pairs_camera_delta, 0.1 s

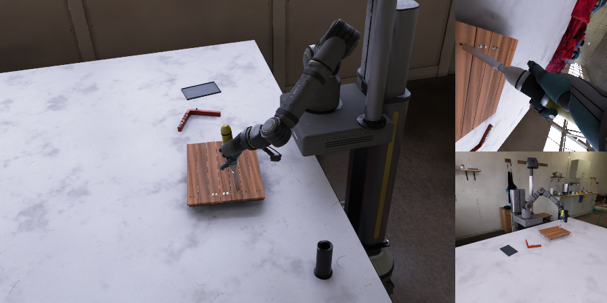R -3 -12 1485, -21 -8 97, -90 40 -16, 0, tips 57 80 65, 18 26 65, 4 24 52. Base. Camera 1802, -6 -80 -59

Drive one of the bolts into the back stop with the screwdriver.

position x=+15 y=-1 z=-7 rotation rx=+2.0 ry=-3.3 rz=+4.3 thumb thumb_x=-3 thumb_y=+1 thumb_z=+1 index index_x=+0 index_y=+0 index_z=-7 middle middle_x=+0 middle_y=+3 middle_z=-3
